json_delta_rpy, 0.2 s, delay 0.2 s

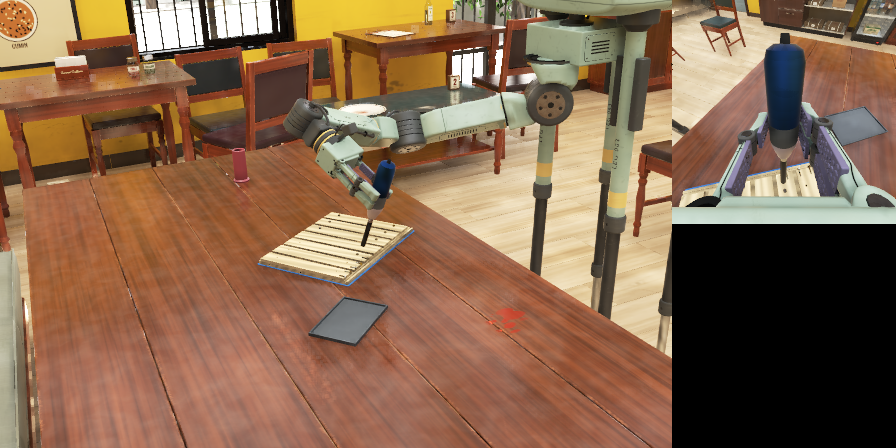R 783 145 172, -32 79 -52, 92 39 1, 37. Base. Camera 1398 1373 690, -36 -85 -39, -91 41 -5

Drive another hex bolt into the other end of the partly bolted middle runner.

{"arm": {"position": {"x": -19.3, "y": 26.2, "z": -19.1}, "rotation": {"roll": -11.9, "pitch": -5.5, "yaw": 3.3}, "grip": 0.16}}
